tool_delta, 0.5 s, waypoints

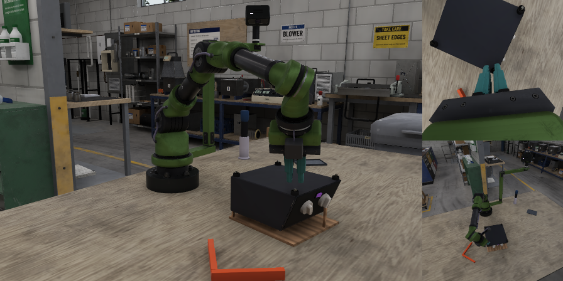R 175 222 739, 14 90 42, 96 -3 -27, 12. Camera 378, 0 20 98, 100 0 0

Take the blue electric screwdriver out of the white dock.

R566502519509507460545
